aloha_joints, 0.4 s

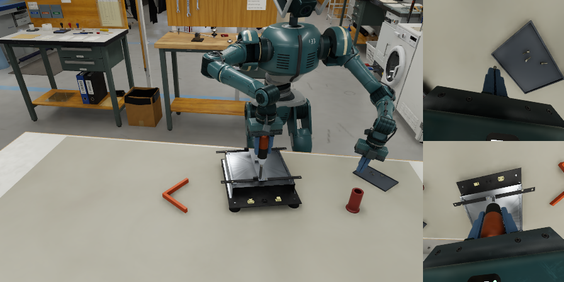R joints 96 37 -100 70 -83 86 32, 569 -259 222, -1 0 -100, 0 -100 0, 34. L joints 45 32 -51 81 62 -88 7, 506 184 46, -1 -20 -98, 46 87 -18, 2. Torso joints 411. Base. Camera 1438 -528 822, -84 9 -53, 11 99 -2
[0.788, 0.559, -0.882, 1.405, 1.079, -1.532, 0.116, 0.02, 1.678, 0.654, -1.746, 1.230, -1.449, 1.499, 0.566, 0.31, 0.411, 0.000, 0.000, 0.000]

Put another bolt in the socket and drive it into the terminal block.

[0.714, 0.473, -0.679, 1.313, 1.235, -1.465, 0.533, 0.00, 1.675, 0.657, -1.747, 1.231, -1.453, 1.495, 0.564, 0.00, 0.411, 0.000, 0.000, 0.000]
